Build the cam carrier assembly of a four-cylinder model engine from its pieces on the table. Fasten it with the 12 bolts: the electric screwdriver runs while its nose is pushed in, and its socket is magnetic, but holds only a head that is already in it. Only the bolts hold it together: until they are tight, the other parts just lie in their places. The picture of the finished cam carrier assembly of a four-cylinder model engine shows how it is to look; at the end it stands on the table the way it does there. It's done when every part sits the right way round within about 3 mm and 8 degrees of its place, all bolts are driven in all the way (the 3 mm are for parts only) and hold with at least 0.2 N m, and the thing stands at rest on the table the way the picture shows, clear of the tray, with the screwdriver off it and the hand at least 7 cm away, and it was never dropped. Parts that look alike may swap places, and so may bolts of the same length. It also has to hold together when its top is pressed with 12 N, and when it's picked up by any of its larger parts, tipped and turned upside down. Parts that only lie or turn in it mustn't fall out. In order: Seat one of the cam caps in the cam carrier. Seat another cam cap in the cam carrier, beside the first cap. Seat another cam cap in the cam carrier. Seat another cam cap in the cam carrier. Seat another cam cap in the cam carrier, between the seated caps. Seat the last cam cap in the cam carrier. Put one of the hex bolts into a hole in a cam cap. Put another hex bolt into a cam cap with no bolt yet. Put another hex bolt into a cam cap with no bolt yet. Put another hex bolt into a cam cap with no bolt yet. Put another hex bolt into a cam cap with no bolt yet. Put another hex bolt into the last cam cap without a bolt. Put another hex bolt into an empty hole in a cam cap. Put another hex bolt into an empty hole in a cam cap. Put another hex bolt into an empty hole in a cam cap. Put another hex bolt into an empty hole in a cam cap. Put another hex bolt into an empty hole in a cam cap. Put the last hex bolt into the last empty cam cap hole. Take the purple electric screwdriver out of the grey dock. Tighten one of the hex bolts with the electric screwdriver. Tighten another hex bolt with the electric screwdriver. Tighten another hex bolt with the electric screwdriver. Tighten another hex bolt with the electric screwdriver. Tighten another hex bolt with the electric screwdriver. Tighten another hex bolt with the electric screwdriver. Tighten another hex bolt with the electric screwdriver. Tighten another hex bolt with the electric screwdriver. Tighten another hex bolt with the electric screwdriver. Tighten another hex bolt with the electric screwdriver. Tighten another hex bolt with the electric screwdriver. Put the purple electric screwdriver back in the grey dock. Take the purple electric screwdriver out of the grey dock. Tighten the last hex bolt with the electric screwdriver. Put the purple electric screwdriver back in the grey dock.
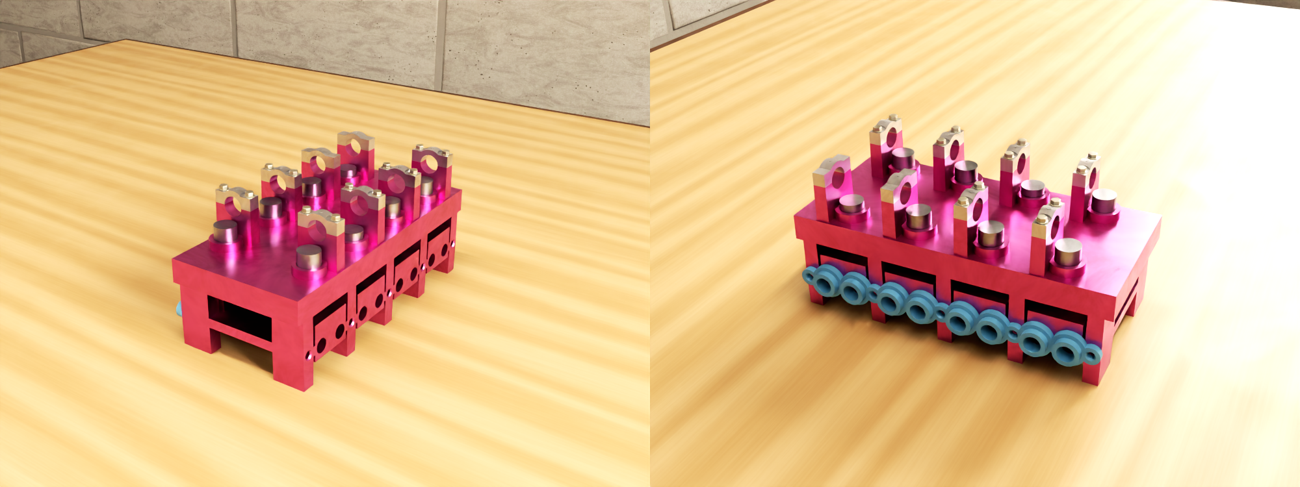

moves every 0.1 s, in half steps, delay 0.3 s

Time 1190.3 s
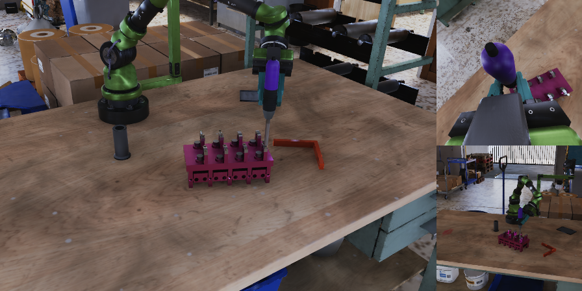C529 R531596481491569428401500513031e469543558

R499500514
R500504510
R499504507
R499502504
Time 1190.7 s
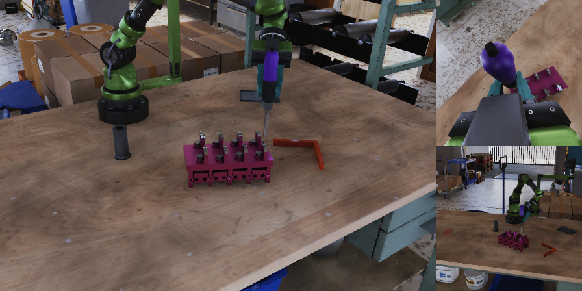C529 R531595485491569428401500513031e468541560

R500502503
hold
hold
hold
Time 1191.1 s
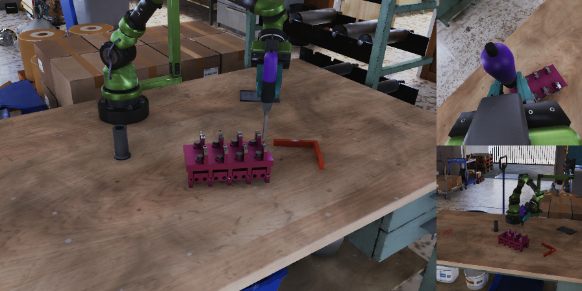C529 R531596486491569428401500513031e467541560

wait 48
R498502499
R498506499
R498506499
R500504500
R500504500
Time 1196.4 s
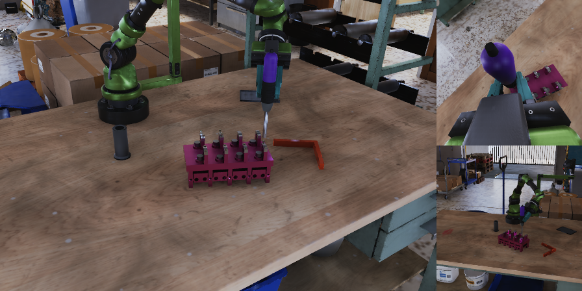C529 R531597486491569428401500513031e468541560

hold
R500502500
hold
hold
